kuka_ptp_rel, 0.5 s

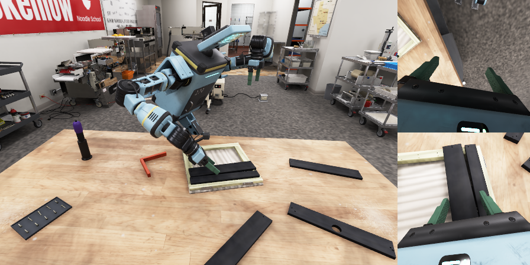R joints 72 93 -66 98 -49 30 -74, 494 -502 50, 59 40 -70, 69 -70 18, 71. L joints 132 17 -70 101 -74 110 -92, 430 41 306, 0 0 -100, 0 100 0, 110. Torso joints 354. Base. Camera 831 -1126 594, -49 73 -47, 83 56 1

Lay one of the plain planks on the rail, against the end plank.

R: PTP_REL {A1 -0.06, A2 -0.17, A3 0.14, A4 -0.27, A5 -0.01, A6 0.14, A7 -0.06}
R: GRIP(71.0)
